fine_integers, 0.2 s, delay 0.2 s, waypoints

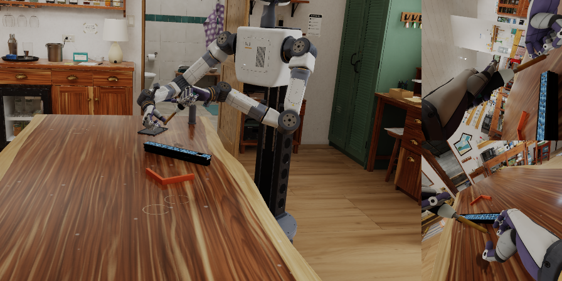R 571 -150 89, -22 82 -52, 97 26 0, 21, tips 17 22 106, 17 72 107, 6 43 74, -10 41 64, -22 39 59. L 585 -22 198, 82 22 -53, -53 64 -56, 0, tips 66 -96 78, 21 -32 80, 6 -26 64, -11 -25 55, -27 -28 49. Base. Camera 1831 1252 574, -72 -64 -28, -67 74 5
57108,-14978,8865,-13534,-17578,-7571,2098,1675,2159,10634,1667,7205,10727,639,4309,7415,-985,4059,6369,-2164,3930,5907,58549,-2183,19813,-10068,18919,-2677,0,6635,-9565,7789,2073,-3163,7990,562,-2639,6418,-1150,-2506,5539,-2732,-2758,4902,0,0,0

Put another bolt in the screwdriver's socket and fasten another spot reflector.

57121,-14695,8865,-13537,-17577,-7571,2185,1692,2139,10621,1664,7211,10722,572,4342,7341,-986,4068,6515,-2122,3949,5820,58244,-1108,20813,-10223,18936,-2667,0,6452,-9521,8002,2096,-3123,7465,521,-3014,6087,-1171,-2811,5255,-2719,-2763,4785,-1,-3,0
